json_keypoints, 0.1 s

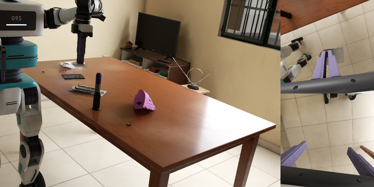R 424 -240 278, 0 0 -100, 28 96 1, 128. L 546 128 360, -1 0 -100, 98 -20 -1, 7. Base. Camera 1782 -643 726, -69 65 -32, 65 75 12
{"right": {"points": [423.6, -240.6, 397.8, 403.5, -311.2, 277.5, 444.3, -168.9, 278.2]}, "left": {"points": [546.9, 127.9, 479.9, 558.8, 125.2, 359.8, 532.4, 130.6, 360.1]}, "base": [0.0, 0.0, 0.000]}

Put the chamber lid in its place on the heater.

{"right": {"points": [425.0, -240.6, 397.2, 404.7, -311.2, 276.9, 445.4, -168.9, 277.6]}, "left": {"points": [548.4, 126.9, 478.8, 559.5, 124.3, 358.7, 534.0, 129.5, 359.0]}, "base": [-23.5, 0.0, -0.001]}
